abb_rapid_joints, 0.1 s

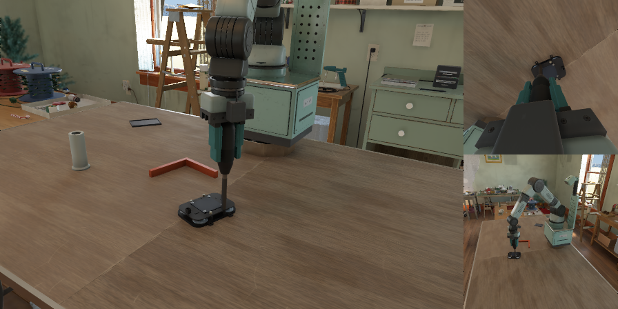R joints -24 42 -6 106 6 33 -46, 452 123 151, 0 -1 -100, 87 -50 1, 35. Camera 1023 478 414, -80 -48 -37, -52 85 3
MoveAbsJ [-23.6,42.1,-6.1,105.7,6.2,32.7,-46.1], vmax, fine, tool0;
g_MoveTo 35.4;

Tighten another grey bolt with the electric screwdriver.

MoveAbsJ [-23.3,42.2,-5.8,105.6,6.3,32.7,-46.4], vmax, fine, tool0;
g_MoveTo 25.7;
